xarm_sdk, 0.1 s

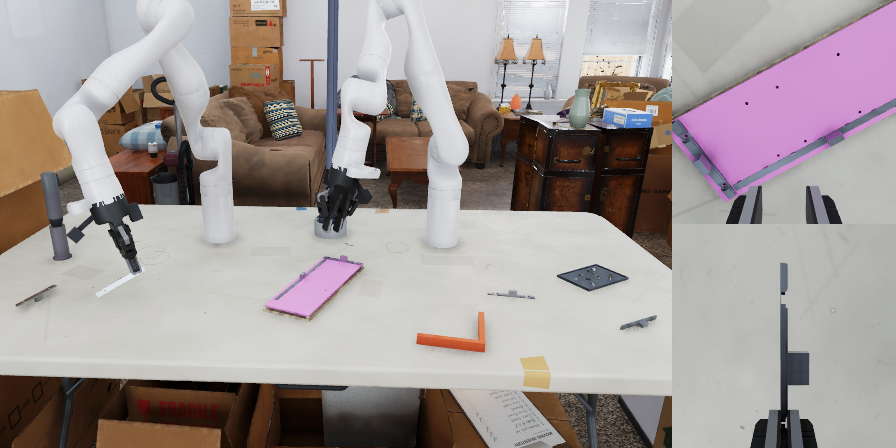R 522 -396 118, 6 29 -95, -81 -54 -21, 3. L 322 26 148, 0 -22 -98, 65 -74 17, 26. Camera 1581 91 585, -94 -4 -33, -5 100 0
right.set_servo_cartesian([522.3, -395.8, 117.7, -167.4, 12.0, -53.8])
right.set_gripper_position(32)
left.set_servo_cartesian([322.2, 25.5, 148.3, 170.1, 8.1, 39.9])
left.set_gripper_position(256)

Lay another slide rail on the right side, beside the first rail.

right.set_servo_cartesian([518.4, -373.7, 120.5, -168.6, 17.2, -62.1])
right.set_gripper_position(0)
left.set_servo_cartesian([346.8, 16.4, 167.0, 165.9, 9.1, 31.8])
